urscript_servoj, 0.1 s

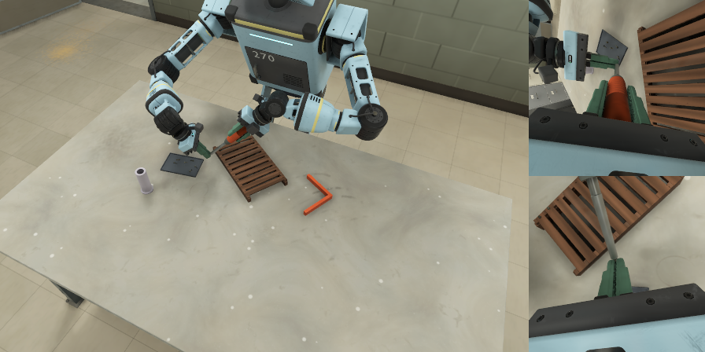R joints 80 31 -61 82 92 -84 108, 507 -101 81, -24 51 -83, 91 42 0, 2. L joints 91 38 -77 121 -119 54 -73, 460 3 182, 29 -65 -71, -29 64 -71, 29. Torso joints 429. Base. Camera 1301 524 1118, -58 -28 -76, -43 90 0
servoj([1.3931, 0.5326, -1.0686, 1.4333, 1.6110, -1.4580, 1.8836]) # right
rq_move(251) # right
servoj([1.5805, 0.6594, -1.3438, 2.1079, -2.0730, 0.9430, -1.2730]) # left
rq_move(187) # left
set_torso([0.429])
set_base([0.000, 0.000, 0.0000])

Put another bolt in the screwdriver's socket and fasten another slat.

servoj([1.3927, 0.5317, -1.0656, 1.4353, 1.6181, -1.4575, 1.8829]) # right
rq_move(255) # right
servoj([1.5767, 0.6464, -1.3478, 2.0943, -2.0808, 0.9415, -1.2728]) # left
rq_move(255) # left
